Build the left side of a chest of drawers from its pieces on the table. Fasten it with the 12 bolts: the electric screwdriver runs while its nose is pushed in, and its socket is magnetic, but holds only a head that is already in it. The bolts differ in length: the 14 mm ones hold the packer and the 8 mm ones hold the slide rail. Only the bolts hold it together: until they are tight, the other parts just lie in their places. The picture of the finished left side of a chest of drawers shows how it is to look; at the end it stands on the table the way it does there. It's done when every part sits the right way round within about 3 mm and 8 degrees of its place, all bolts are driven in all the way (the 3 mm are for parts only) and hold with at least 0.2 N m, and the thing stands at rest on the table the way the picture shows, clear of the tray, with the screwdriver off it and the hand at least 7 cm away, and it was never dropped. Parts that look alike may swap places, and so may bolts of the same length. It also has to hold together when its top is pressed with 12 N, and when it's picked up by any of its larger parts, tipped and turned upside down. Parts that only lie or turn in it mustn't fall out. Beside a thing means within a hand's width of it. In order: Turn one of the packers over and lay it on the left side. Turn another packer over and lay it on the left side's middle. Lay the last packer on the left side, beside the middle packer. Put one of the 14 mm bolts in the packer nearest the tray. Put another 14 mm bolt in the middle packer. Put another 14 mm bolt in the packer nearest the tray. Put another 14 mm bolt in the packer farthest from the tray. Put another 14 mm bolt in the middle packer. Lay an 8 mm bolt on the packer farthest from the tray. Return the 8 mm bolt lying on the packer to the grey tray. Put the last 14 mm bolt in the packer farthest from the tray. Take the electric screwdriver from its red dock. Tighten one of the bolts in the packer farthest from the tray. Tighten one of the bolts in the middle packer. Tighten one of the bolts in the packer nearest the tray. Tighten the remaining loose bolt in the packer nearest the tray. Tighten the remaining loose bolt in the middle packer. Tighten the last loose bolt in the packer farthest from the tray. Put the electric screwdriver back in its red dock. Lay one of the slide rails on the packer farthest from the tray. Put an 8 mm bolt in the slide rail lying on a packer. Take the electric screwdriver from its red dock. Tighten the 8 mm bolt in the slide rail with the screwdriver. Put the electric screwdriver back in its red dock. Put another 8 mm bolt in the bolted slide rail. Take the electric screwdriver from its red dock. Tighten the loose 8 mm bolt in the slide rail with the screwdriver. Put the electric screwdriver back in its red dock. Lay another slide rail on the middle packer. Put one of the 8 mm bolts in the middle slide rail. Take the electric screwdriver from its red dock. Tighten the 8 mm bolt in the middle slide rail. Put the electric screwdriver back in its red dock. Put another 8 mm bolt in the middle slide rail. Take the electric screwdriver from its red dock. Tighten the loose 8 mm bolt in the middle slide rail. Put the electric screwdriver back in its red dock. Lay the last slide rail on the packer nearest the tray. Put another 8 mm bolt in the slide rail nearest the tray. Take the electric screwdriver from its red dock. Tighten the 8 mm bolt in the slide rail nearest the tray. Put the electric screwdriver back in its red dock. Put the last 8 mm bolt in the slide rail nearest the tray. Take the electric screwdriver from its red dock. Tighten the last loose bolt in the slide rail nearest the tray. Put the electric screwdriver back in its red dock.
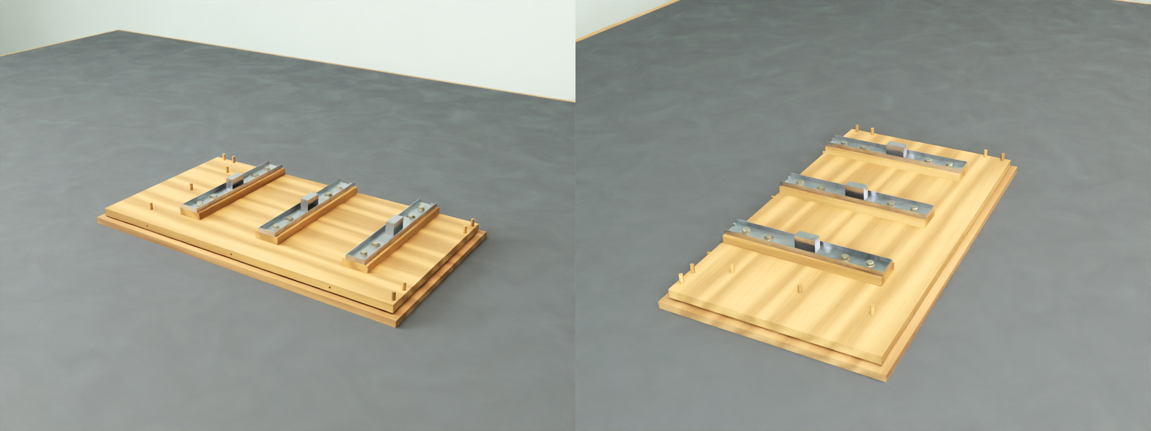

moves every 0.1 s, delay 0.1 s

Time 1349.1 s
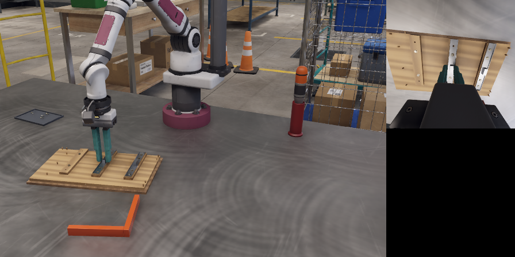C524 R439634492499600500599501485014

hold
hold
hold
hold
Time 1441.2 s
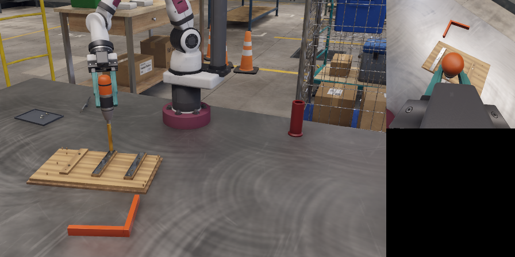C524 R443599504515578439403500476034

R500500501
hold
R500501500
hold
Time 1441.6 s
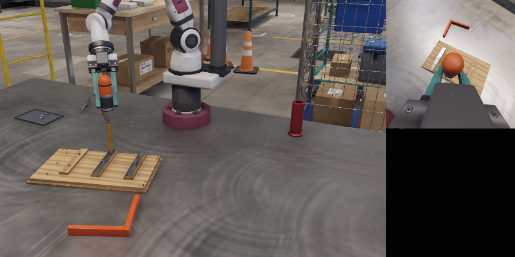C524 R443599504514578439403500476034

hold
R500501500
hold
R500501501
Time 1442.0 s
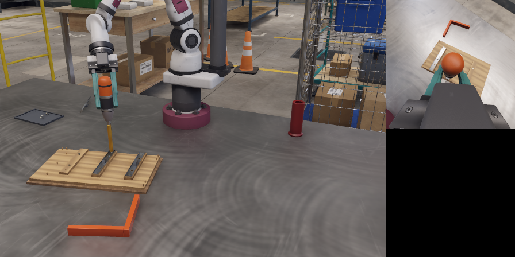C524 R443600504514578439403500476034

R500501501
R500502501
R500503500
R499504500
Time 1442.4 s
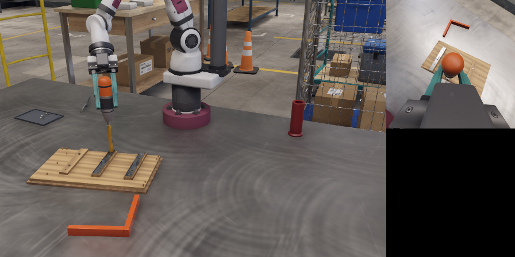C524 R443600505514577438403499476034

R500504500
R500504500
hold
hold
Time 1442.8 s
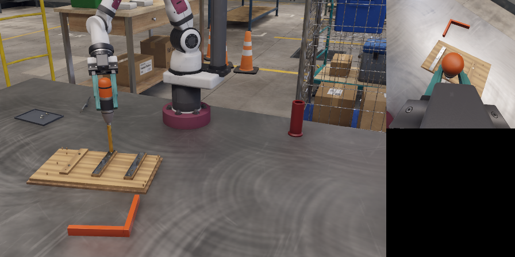C524 R442601505515577438403500476034

hold
R500503499
hold
hold
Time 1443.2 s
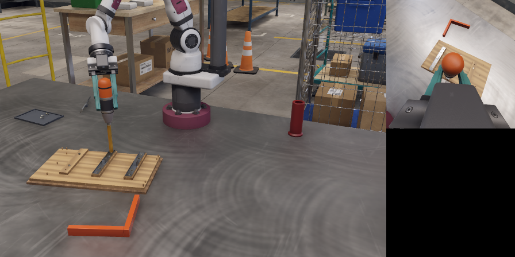C524 R442601504515578439403500476034

R500503500
hold
hold
hold
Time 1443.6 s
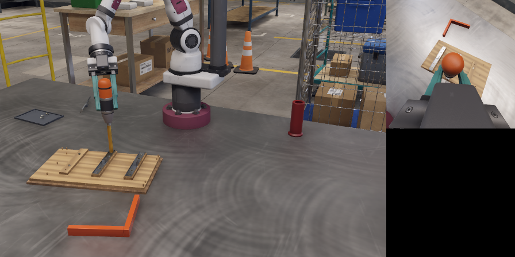C524 R442601504515577438403500476034

R500503500
hold
R501503501
hold
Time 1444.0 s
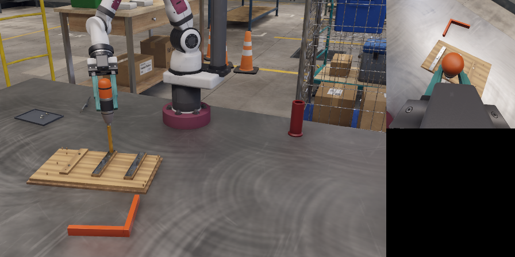C524 R442601505515577438403499476034

hold
R500503500
hold
R500503500
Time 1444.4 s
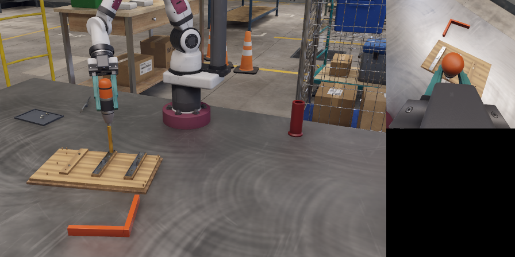C524 R442601505515577438403499476034

hold
R500504500
hold
hold
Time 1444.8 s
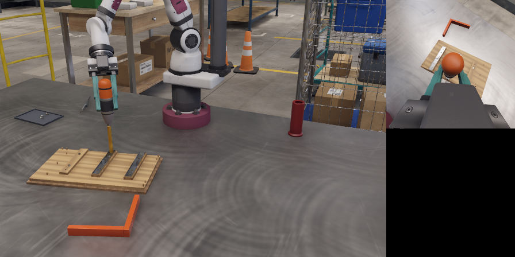C524 R442601505515577438403500476034

hold
R500503499
hold
hold
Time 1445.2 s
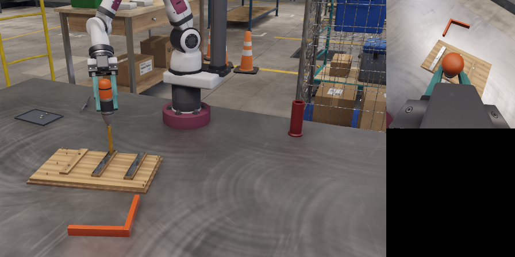C524 R442602504515577439403500476034

R500504500
hold
hold
hold
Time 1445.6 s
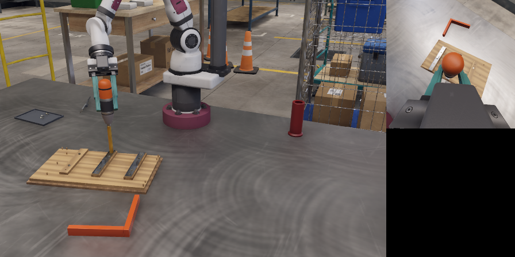C524 R442602504515577438403500476034

hold
hold
hold
hold
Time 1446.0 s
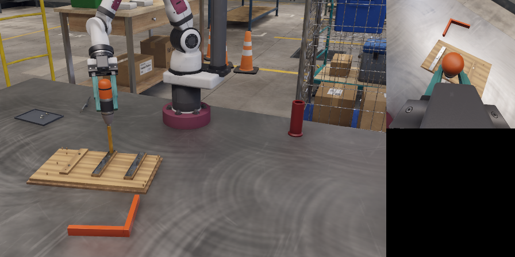C524 R442602504515577438403500476034

hold
hold
hold
hold
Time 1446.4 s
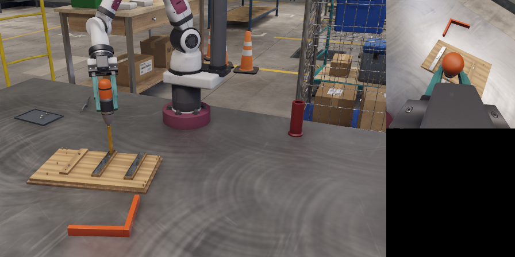C524 R442602504515577438403500476034

hold
hold
hold
hold
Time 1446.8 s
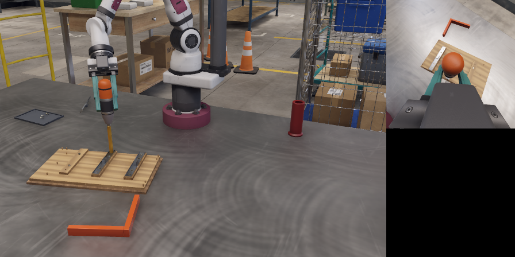C524 R442602504515577438403500476034

hold
hold
hold
hold
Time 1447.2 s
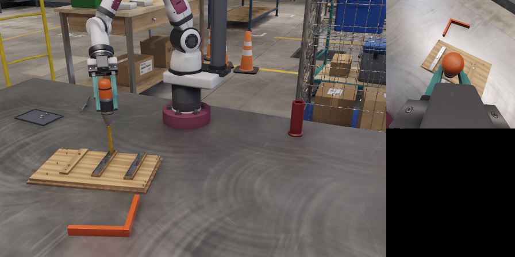C524 R442602504515577438403500476034

hold
hold
hold
hold
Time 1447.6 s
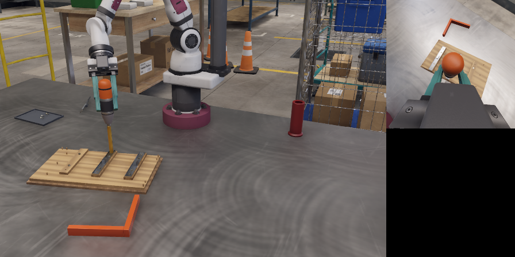C524 R442602504515577438403500476034

hold
hold
hold
hold
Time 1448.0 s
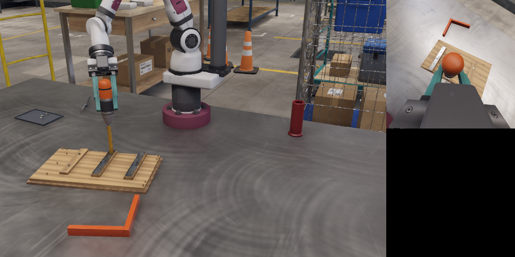C524 R442602504515577438403500476034

hold
hold
hold
hold
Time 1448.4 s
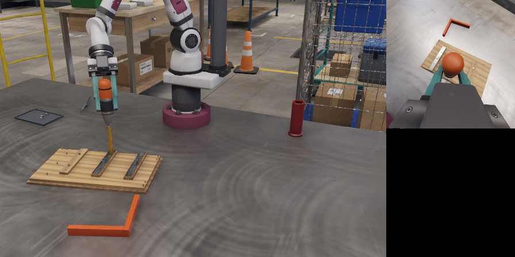C524 R442602504515577438403500476034

hold
hold
hold
hold
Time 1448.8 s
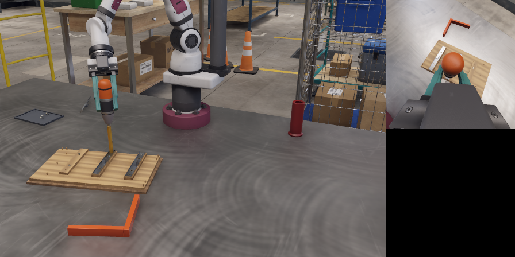C524 R442602504515577438403500476034

hold
hold
hold
hold
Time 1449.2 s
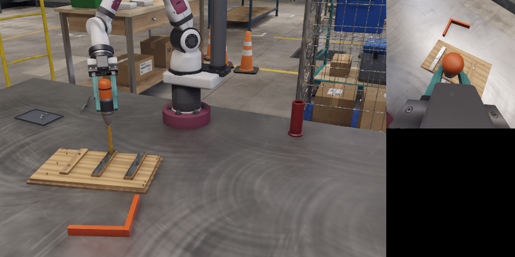C524 R442602504515577438403500476034

hold
hold
hold
hold
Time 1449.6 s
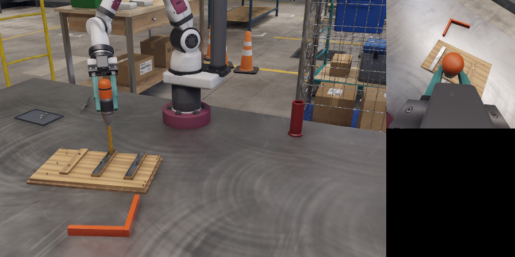C524 R442602504515577438403500476034

hold
hold
hold
hold
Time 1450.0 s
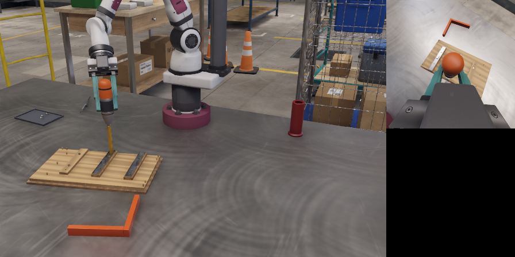C524 R442602504515577438403500476034

hold
hold
hold
hold
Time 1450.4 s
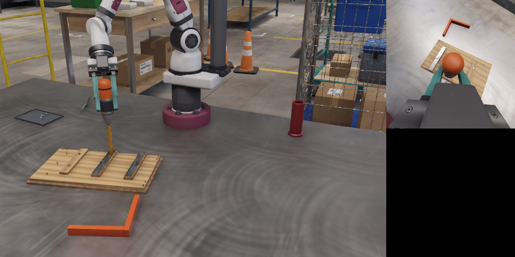C524 R442602504515577438403500476034

hold
hold
hold
hold
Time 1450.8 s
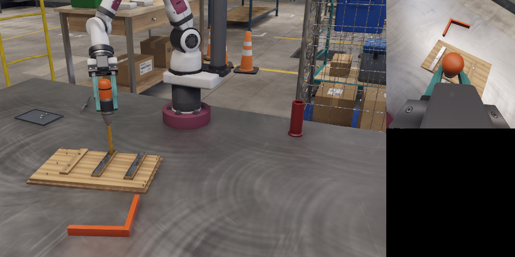C524 R442602504515577438403500476034

hold
hold
hold
hold
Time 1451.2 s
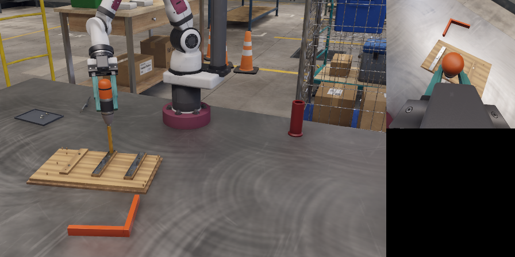C524 R442602504515577438403500476034

hold
hold
hold
hold
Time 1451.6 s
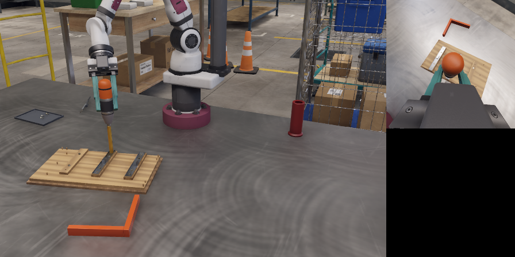C524 R442602504515577438403500476034

hold
hold
hold
hold
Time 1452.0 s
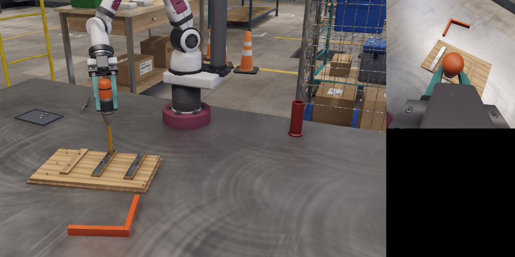C524 R442602504515577438403500476034

hold
hold
hold
R500503500
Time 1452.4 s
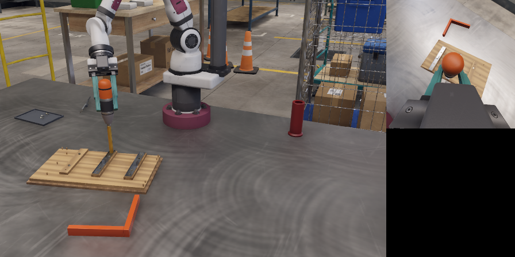C524 R442602504515577438403500476034

R500502500501500500500
R498501499501500498500
R495501499502500496500
R492501498502500494500
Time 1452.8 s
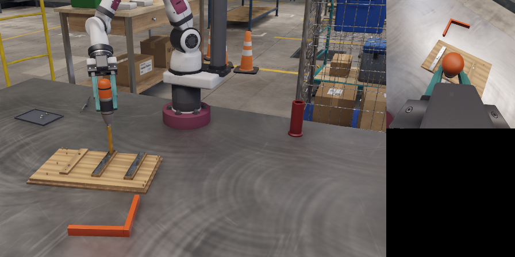C524 R441601504518578439403503476034

R490501497502500492500
R488502497502500491500
R488503497502501491500
R488503497502501490500
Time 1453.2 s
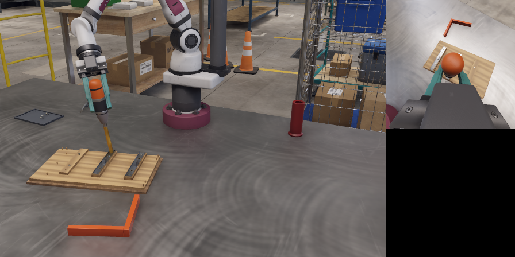C524 R437601503527577442404516476034

R488504497503501490500
R489504497502501491500
R489504497502501492500
R491504497502501493500
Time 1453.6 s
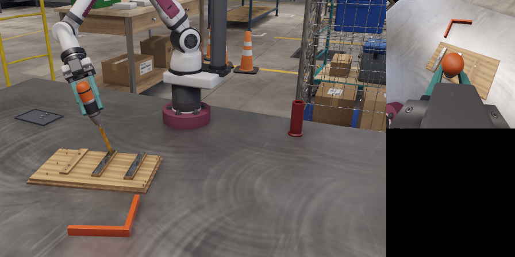C524 R431602502540574445408533477034

R493504497501501495500
R496503498500501497500
R498501499500500499500
R499500499
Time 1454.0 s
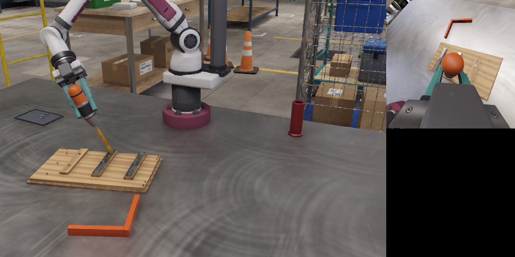C524 R429603502544572446410539478034

R500499499
R500497499
R499495500
R500492501
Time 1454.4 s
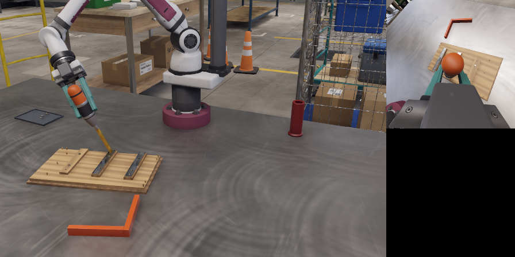C524 R429602501544572446410538478034

R501484501
R505474502500499500500
R514466504500495502500
R526464506499491504500
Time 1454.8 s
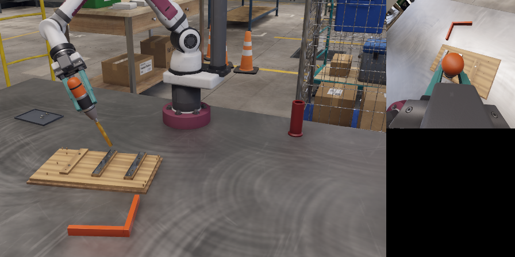C524 R432592502544573448410536476034

R538469508499488506500
R546477510500485506500
R551483512500483506500
R552487514500482506500
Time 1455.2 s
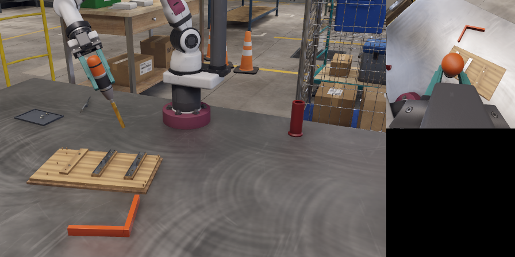C524 R451582507545578456413527458034

R551490516500481506500
R550492517500479506500
R551492517499478506500
R552492516499478505500
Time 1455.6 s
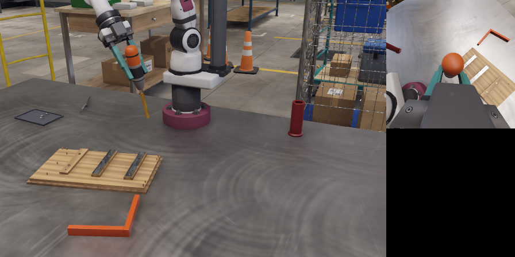C524 R473578514547583469427518434034

R552493516499477504500
R552493517499476504500
R552491516499476503500
R552490516499475502500
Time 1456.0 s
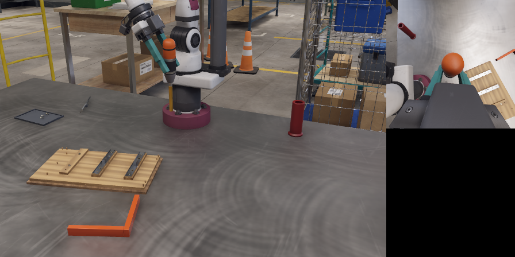C524 R492576520548586483448512415034

R553491516499475501500
R554492515499475500500
R554492515499475499500
R552491515499475498500
